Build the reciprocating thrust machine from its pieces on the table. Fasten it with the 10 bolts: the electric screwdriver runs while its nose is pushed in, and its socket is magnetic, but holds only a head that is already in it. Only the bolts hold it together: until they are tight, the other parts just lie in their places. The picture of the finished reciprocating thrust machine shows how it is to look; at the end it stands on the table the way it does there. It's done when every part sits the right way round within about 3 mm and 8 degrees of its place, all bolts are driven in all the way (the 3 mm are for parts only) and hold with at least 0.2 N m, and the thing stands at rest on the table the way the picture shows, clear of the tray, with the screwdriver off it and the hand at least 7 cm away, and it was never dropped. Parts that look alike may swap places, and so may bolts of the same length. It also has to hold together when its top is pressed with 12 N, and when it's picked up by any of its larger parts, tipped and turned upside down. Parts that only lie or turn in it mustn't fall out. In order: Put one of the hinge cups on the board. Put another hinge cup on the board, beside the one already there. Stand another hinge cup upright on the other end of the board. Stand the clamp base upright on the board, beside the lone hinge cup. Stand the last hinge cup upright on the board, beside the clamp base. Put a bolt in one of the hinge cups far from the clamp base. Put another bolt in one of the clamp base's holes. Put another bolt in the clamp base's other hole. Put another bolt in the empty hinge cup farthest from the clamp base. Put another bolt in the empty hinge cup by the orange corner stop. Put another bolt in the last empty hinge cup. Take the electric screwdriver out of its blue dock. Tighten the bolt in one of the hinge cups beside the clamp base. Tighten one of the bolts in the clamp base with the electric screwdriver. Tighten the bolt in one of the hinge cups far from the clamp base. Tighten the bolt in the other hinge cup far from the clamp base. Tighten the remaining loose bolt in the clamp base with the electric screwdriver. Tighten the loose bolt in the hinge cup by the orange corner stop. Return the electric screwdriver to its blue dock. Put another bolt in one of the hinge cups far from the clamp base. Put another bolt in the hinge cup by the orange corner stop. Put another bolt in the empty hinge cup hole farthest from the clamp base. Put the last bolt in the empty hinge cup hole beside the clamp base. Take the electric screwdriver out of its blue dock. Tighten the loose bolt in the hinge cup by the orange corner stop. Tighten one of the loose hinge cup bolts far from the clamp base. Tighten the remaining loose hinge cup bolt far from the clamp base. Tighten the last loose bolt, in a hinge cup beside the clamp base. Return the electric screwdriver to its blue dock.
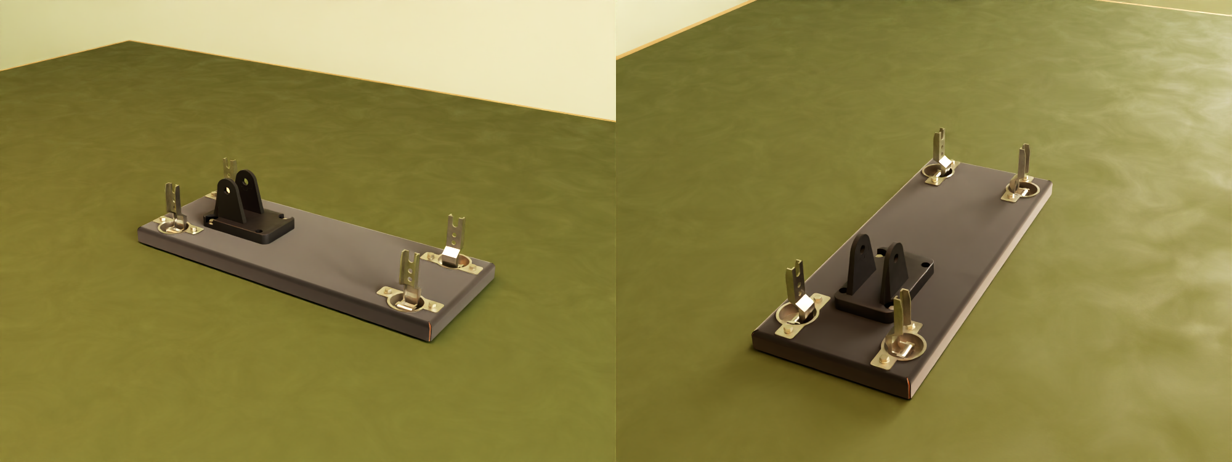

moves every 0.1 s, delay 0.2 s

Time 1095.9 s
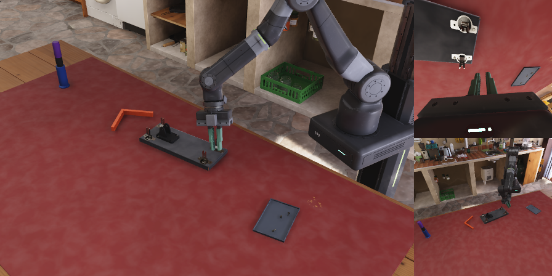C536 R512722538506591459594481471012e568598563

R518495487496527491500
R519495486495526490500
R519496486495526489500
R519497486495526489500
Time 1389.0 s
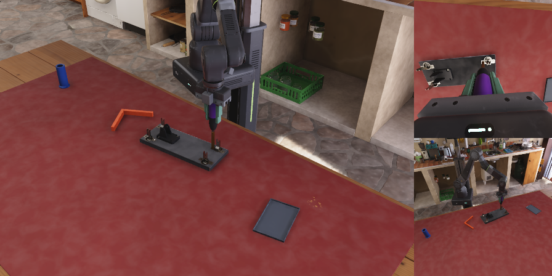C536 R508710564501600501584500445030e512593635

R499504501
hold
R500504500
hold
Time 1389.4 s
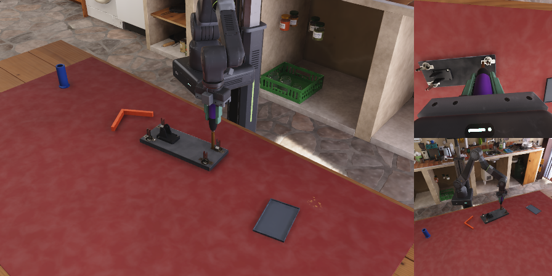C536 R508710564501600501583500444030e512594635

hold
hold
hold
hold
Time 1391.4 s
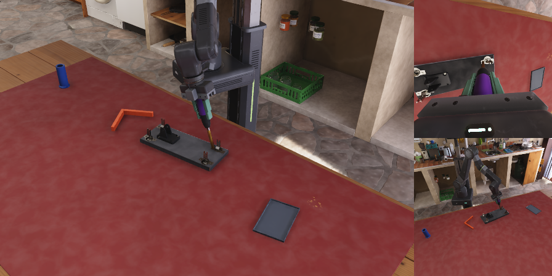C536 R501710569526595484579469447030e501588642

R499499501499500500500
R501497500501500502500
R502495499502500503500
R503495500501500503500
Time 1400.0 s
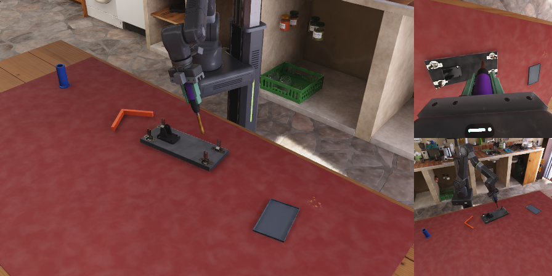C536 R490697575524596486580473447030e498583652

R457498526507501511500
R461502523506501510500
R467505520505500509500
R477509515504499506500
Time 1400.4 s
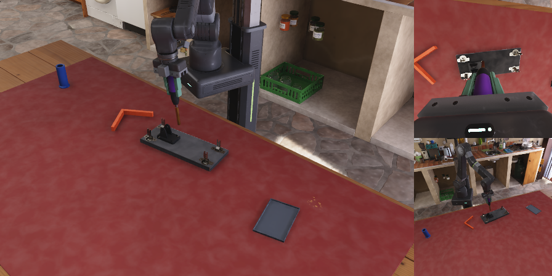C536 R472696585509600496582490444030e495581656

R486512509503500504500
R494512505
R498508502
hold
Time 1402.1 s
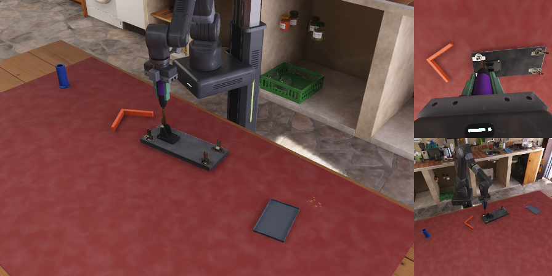C536 R463703591501600501583500444030e492583653

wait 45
R502499501500500501500
R505501500501500503500
R509504499503500505500
R512507499505500507500
R512507499505499508500
R510505499504499507500
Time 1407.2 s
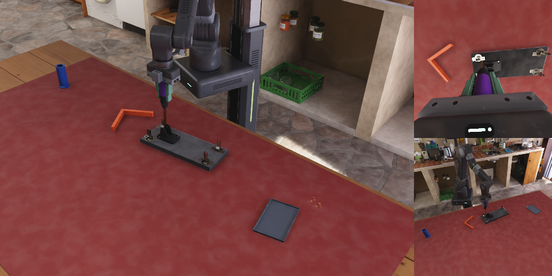C536 R466704590496600504583505444030e494583651

R507503500502500505500
R504502501
R501502502500500500500
R500502501
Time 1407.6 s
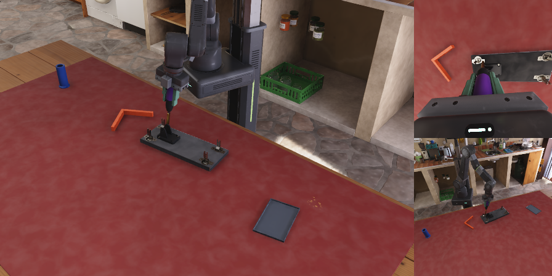C536 R470707589486598510582518445030e498585647

R499501501
R499500501
R498500502
R496500503499500499500
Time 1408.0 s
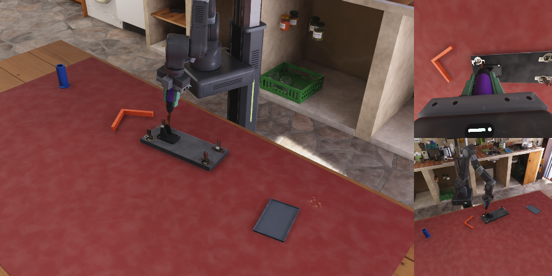C536 R470708589486598511582518445030e498586646

R495500504498500497500
R492500506496500494500
R490499507495500492500
R490500507494500492500
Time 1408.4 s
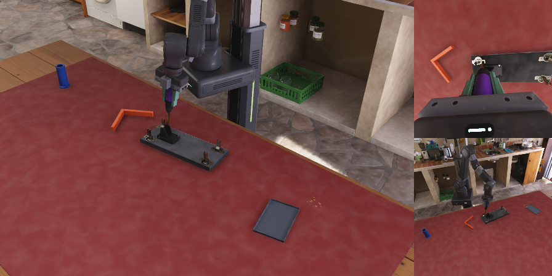C536 R469708590488599509582515445030e497585647

R493501506496500494500
hold
R500501501
R501502501
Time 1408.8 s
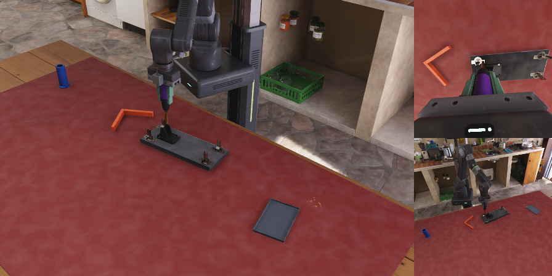C536 R465708593501600500583500445030e492583651

hold
R500502502
R500503502
hold
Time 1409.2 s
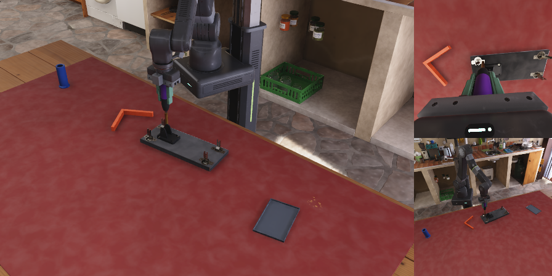C536 R465708592500600501583500445030e493583651

R500503501
hold
R500502501
R500503501
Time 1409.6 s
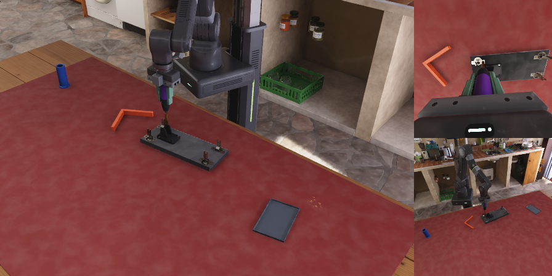C536 R465709593500600501583500445030e493584651

hold
R500503501
R500503501
R500504501
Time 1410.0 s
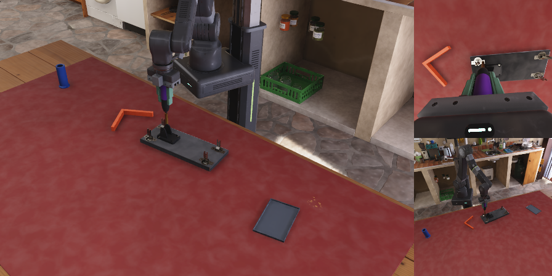C536 R465709592500600501583500445030e492584650

hold
R500504501
hold
R500504501
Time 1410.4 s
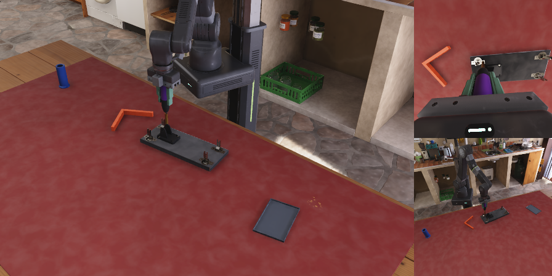C536 R465709592500600501583500445030e492584650

hold
R500504501
hold
R500504501
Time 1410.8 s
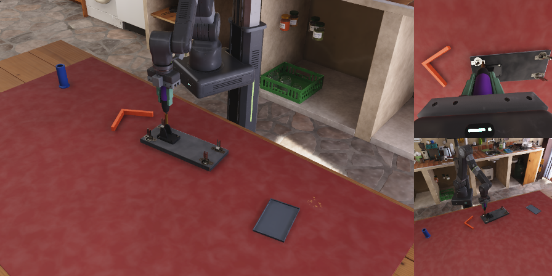C536 R465710592500600501583500445030e492584650

R500505501
hold
hold
hold
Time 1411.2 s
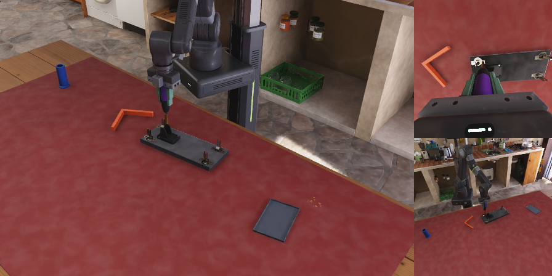C536 R465710592500600501583500445030e492584650

R500505501
hold
R500505501
hold
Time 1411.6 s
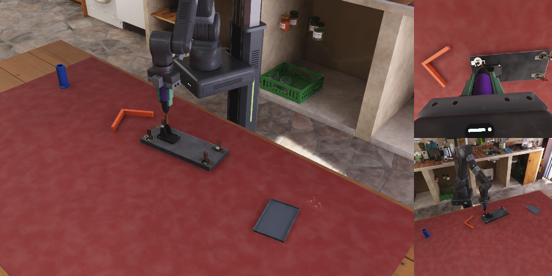C536 R465710592500600501583500445030e492584650

R500505501
hold
R500505501
hold
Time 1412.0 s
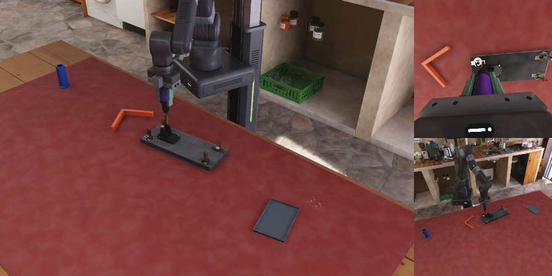C536 R465710592500600501583500445030e492584650

hold
hold
hold
hold
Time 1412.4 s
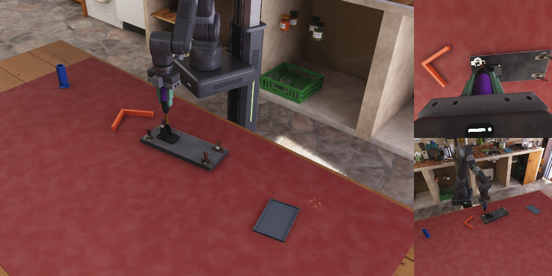C536 R465710592500600501584500445030e492584649

hold
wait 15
R500504501
R500502501
R500499501
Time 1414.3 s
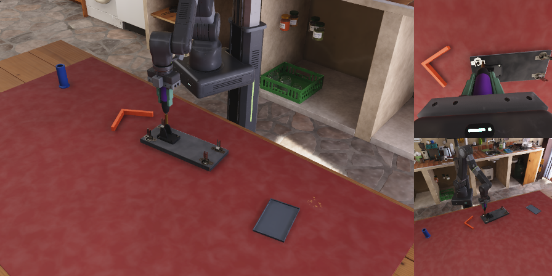C536 R465710592500600501583500445030e492584649

R500498501
R500498501
hold
hold
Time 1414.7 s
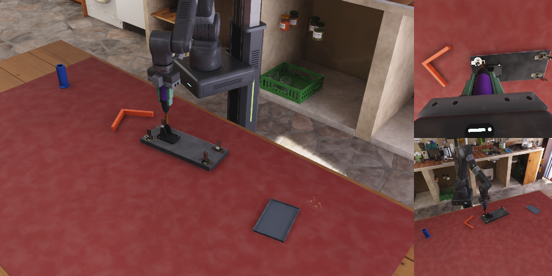C536 R465709592500600501583500445030e492584650

R500501501
R500502501
R499504501
R499504501
R500504501
R500505501
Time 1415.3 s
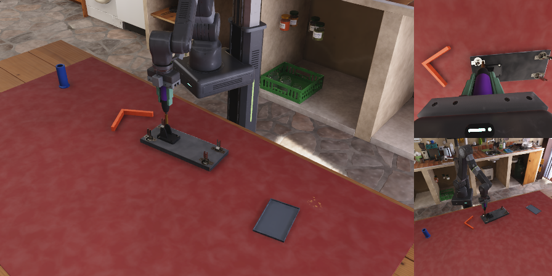C536 R465710592500600501583500445030e492584650

hold
hold
hold
hold
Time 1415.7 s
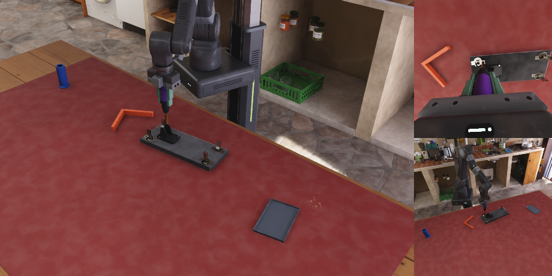C536 R465710592500600501583500445030e492584649

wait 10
R501501500500501502500
R503498498502501504500
R506498496504500507500
R509500495505500509500
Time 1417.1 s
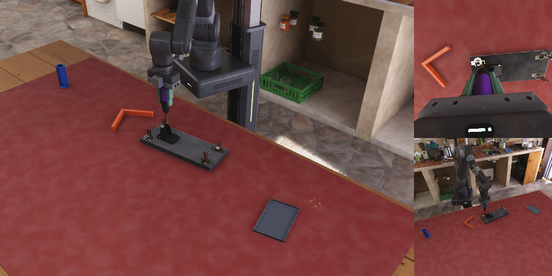C536 R466710592500600501583501444030e493584650

R510502494506500511500
R511503493507500511500
R511503493507500511500
R510504494507499511500
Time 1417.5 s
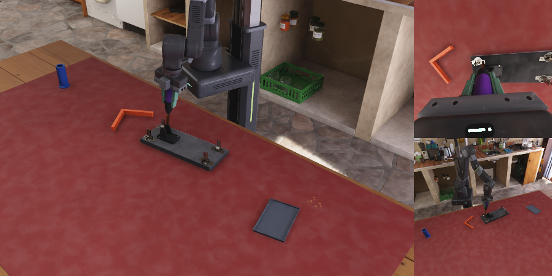C536 R470710589484598512581520445030e499587644

R508504495505499509500
R506503497504500507500
hold
R499499501499500499500
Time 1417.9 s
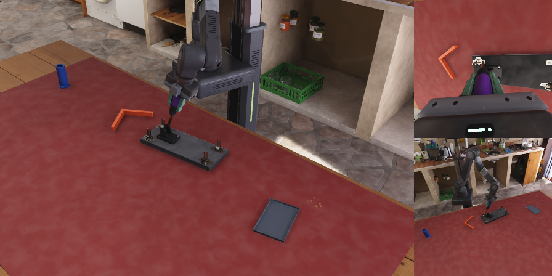C536 R474711586470593521577537448030e505592637

R497497503498500497500
R497496503498500497500
R498496502499500498500
R499496502
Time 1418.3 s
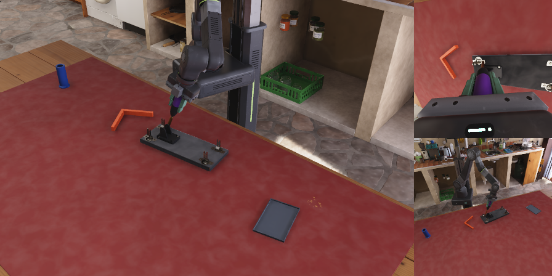C536 R474711587471593520578536448030e504590639

R499495502
R499493501499500499500
hold
hold
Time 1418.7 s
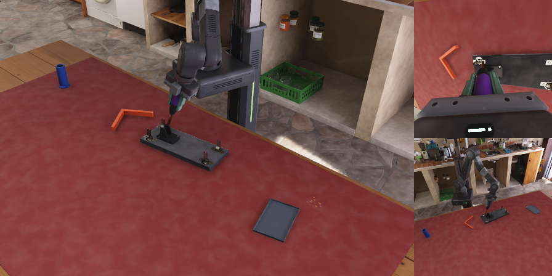C536 R474709587472594520578534448030e503590640

R500499501
hold
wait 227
R501497501
R502493500
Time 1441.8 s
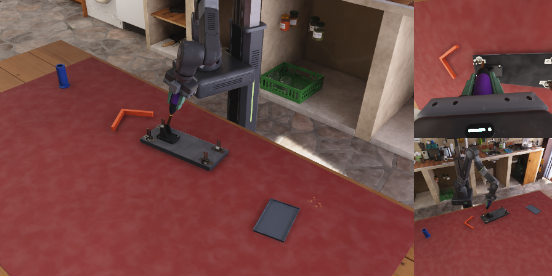C536 R473709587473594519578533447030e503589641

R503487499
R503479499
R499475501500501500500
R490477508499502500500
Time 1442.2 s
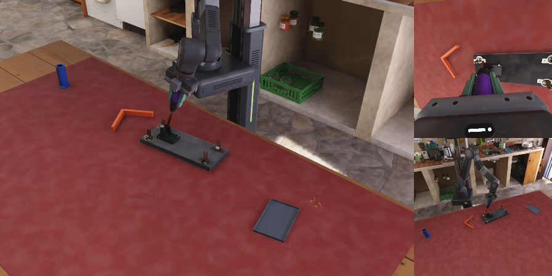C536 R474705587473594519578533448030e503588642

R480482516498503499500
R469487524498503499500
R462491529497504499500
R460494531497504498500
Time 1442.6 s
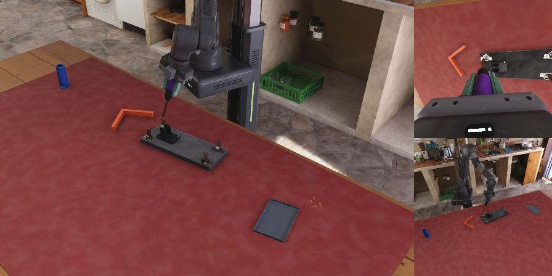C536 R468696591474595518577531444030e501584650

R460494531498504498500
R460493531498505499500
R460493531497505499500
R460492532497504499500
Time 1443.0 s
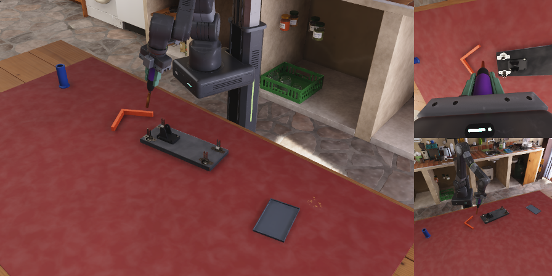C536 R451694604478596516574527438030e494580659

R459492532498504499500
R459492532498505499500
R460493531498505498500
R460493531498504498500
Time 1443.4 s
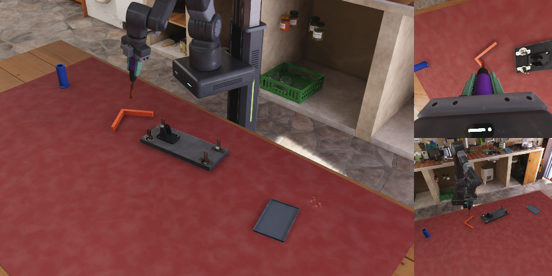C536 R433691618482597513570522432030e488577668

R460493532498504499500
R459493532498505499500
R459493531498505499500
R459492531498504498500
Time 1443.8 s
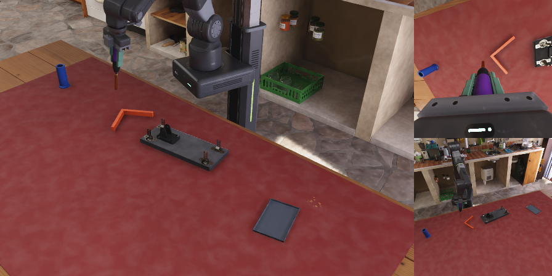C536 R415688632486598510566517427030e482577673

R459491531498504498500
R459492531498505499500
R460493531498505499500
R460493531499504498500
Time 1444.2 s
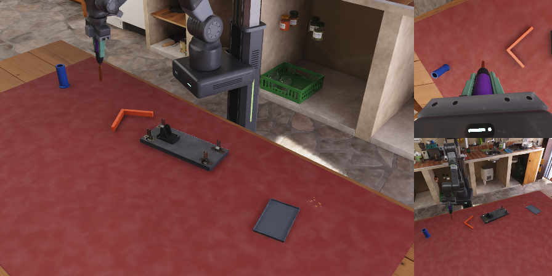C536 R397685646490599508561512422030e474578677

R460493531499504498500
R460492531498505498500
R461492531498505499500
R461493530499504499500
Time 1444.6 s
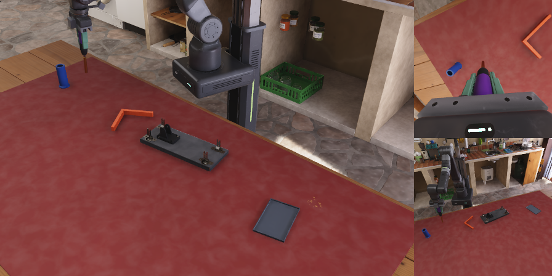C536 R376682661494600505555507417030e460582680

R461493530499504498500
R460493530498505498500
R461493530498505498500
R464495528499504498500
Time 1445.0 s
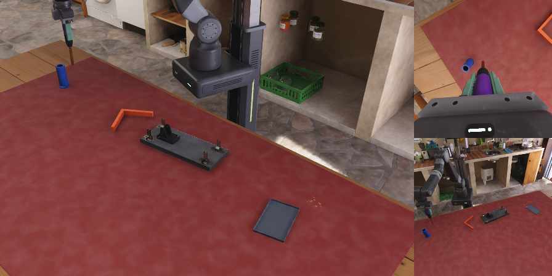C536 R361680673497600503550504414030e450586682

R468499524499504499500
R477507517
R486515511499501500500
R495522505500501500500
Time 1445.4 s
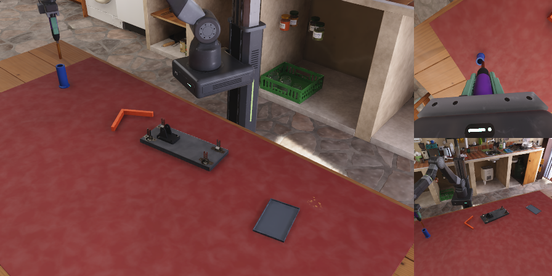C536 R345680685500600501545501411030e436595686

R500526501
R502527498
R502527499
R502527499
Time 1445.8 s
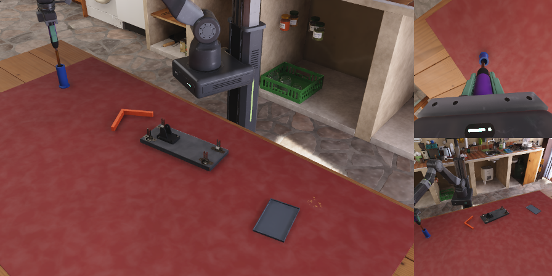C536 R342691687500600501544500410030e430599687

R502526500
R501524500
R501521500
R501514500
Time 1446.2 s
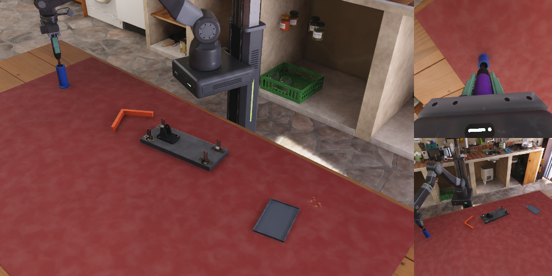C536 R343705687500600501544500410030e425604686

R501509500
R502508500
R502506499
R501502500500500500500
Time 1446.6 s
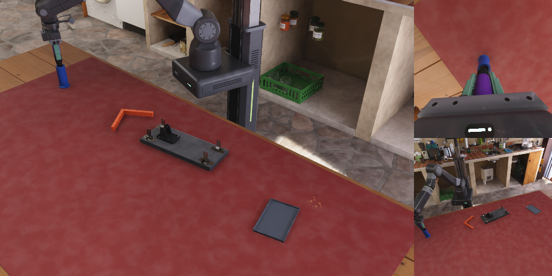C536 R343710687500600500544500410030e423606686

R501500500
hold
hold
hold
hold
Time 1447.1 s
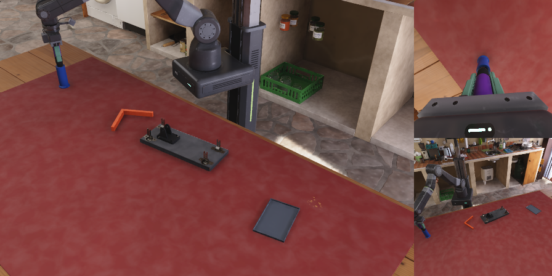C536 R343712687501600500544500410030e423607685

hold
hold
R501499500
R502501500
R502502500500500501518
R502501500
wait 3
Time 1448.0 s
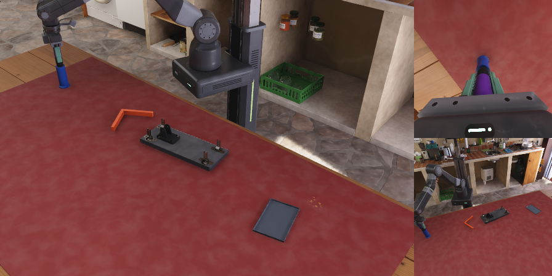C536 R343712687500600500544500410037e423606685

hold
R501497499
R501493499
R501486500
R501477500
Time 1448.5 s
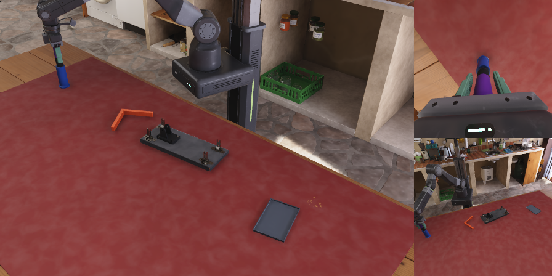C536 R343712687500600500544500410048e423606685

R501471500
R501468500
R501467500
R501469499
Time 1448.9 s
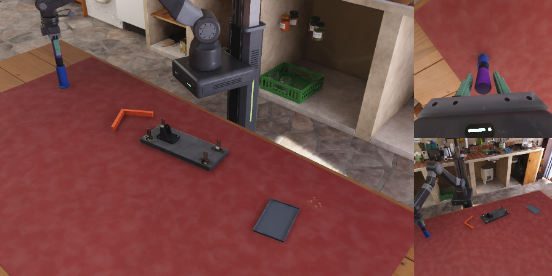C536 R343702687500600500544500410048e426603686

R501474499
R501482500
R501489500
hold
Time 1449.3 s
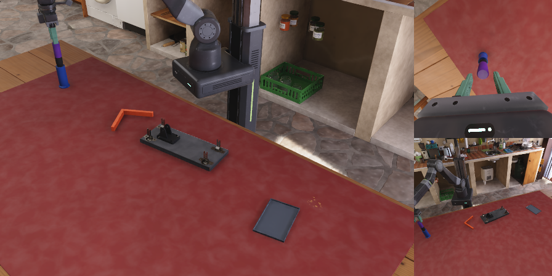C536 R343689687500600500544500410048e430599687

hold
R502499500
hold
hold
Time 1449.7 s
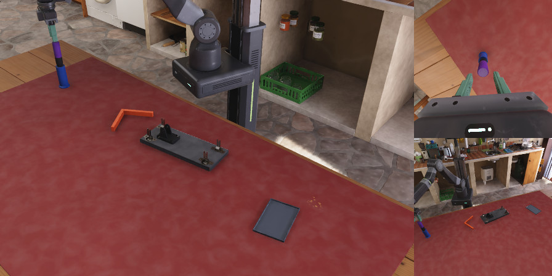C536 R343688687500600500544500410048e431599687

hold
hold
hold
hold
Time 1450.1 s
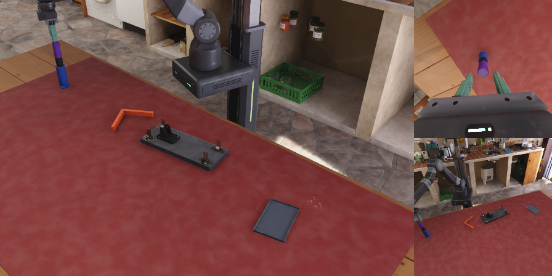C536 R343687687500600500544500410048e431599687

hold
hold
hold
hold
